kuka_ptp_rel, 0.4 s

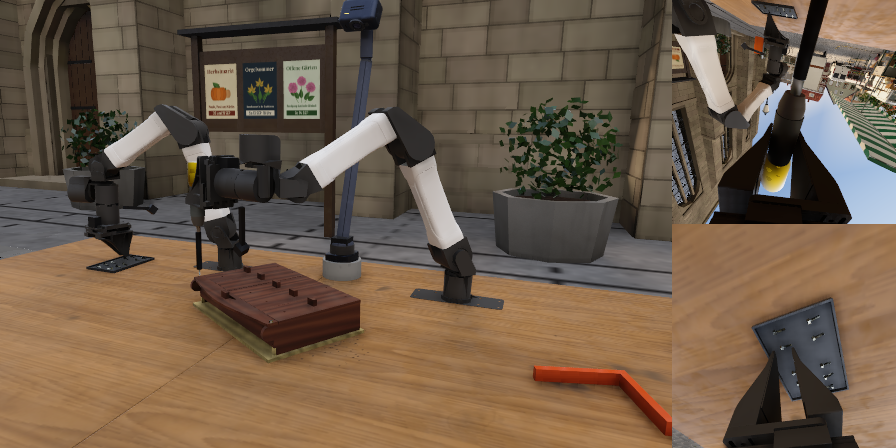R joints -72 16 109 53 90 -64, 119 -613 26, 1 -4 -100, 15 99 -3, 21. L joints 48 26 96 -33 34 0, 321 -197 225, -24 -97 1, 97 -24 1, 29. Camera 1119 433 368, -91 -37 -19, -38 93 1

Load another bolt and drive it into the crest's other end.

R: PTP_REL {A1 -0.31, A2 0.50, A3 -0.16, A4 0.43, A5 0.01, A6 0.00}
R: GRIP(21.1)
L: GRIP(24.3)
